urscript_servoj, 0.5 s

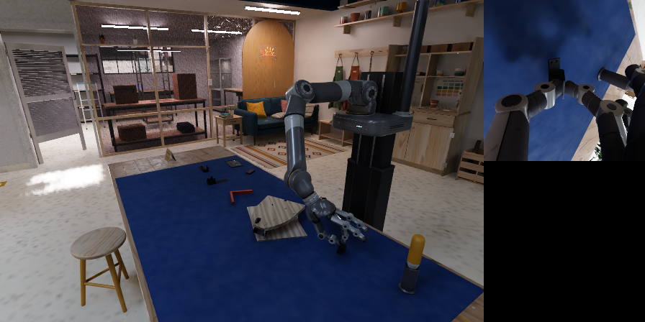R joints 6 83 34 80 -6 43 -130, 532 337 68, -30 58 -75, -35 67 66, 0, tips 0 -12 175, 30 94 176, 0 8 176, -30 95 177. Torso joints 937. Base. Camera 1268 894 690, -46 -82 -33, -87 50 -2
servoj([0.1122, 1.4506, 0.5967, 1.3995, -0.0976, 0.7447, -2.2647])
rq_move(255)
set_thumb([0.000, -0.012, 0.175])
set_index([0.030, 0.094, 0.176])
set_middle([0.000, 0.008, 0.176])
set_ring([-0.030, 0.095, 0.177])
set_torso([0.937])
set_base([0.000, 0.000, 0.0000])

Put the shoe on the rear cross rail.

servoj([0.3763, 1.3450, 0.6446, 1.7209, 0.0762, 0.4161, -2.1220])
set_thumb([0.000, -0.004, 0.171])
set_middle([0.000, -0.006, 0.170])
set_base([0.000, 0.000, -0.0004])
